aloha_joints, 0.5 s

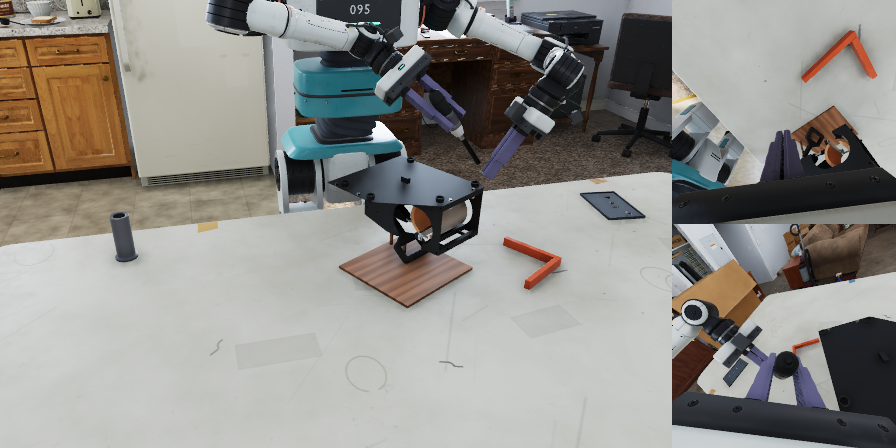R joints 101 16 -106 126 30 -57 127, 426 132 281, 57 62 -54, 35 -78 -52, 30. L joints 47 58 -46 99 98 -85 114, 433 228 153, -7 -50 -86, 99 -14 0, 2. Torso joints 387. Base. Camera 1528 -378 659, -86 20 -47, 23 97 0
[0.815, 1.016, -0.809, 1.735, 1.708, -1.490, 1.994, 0.01, 1.763, 0.278, -1.842, 2.194, 0.524, -0.990, 2.219, 0.23, 0.387, 0.000, 0.000, 0.000]

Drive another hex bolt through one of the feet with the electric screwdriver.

[0.816, 1.016, -0.809, 1.735, 1.707, -1.491, 1.993, 0.00, 1.744, 0.273, -1.848, 2.173, 0.506, -0.980, 2.215, 0.01, 0.387, 0.000, 0.000, 0.000]
